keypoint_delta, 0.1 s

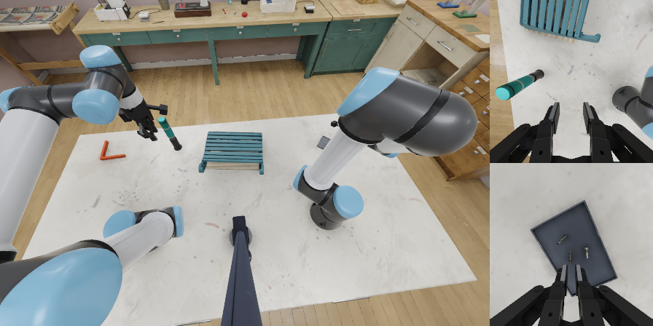R 521 799 579, -2 100 5, 87 0 49, 11. L -359 518 436, 0 100 0, 21 0 -98, 36. Camera 847, 0 87 50, 100 0 0

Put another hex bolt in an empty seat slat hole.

R499509498504500504496500499 L500500500
